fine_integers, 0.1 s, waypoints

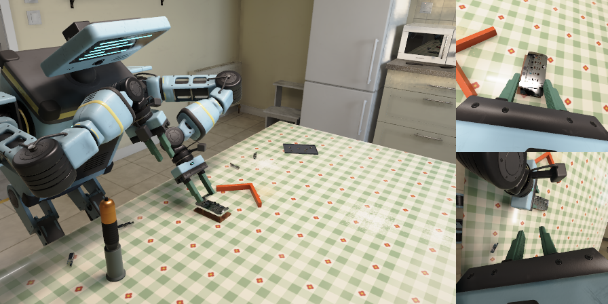R 403 57 974, 34 30 -89, 82 37 44, 30. L 468 163 814, 67 -1 -74, -1 -100 0, 49. Base. Camera 1111 -628 1429, -53 74 -41, 81 59 3
40296,5685,97405,15427,24877,6742,2993,46760,16287,81359,29278,-164,11319,4862,0,0,0

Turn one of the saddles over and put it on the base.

40349,5708,97387,15413,24827,6807,2993,46769,16287,80612,29296,-29,11349,4196,0,0,0
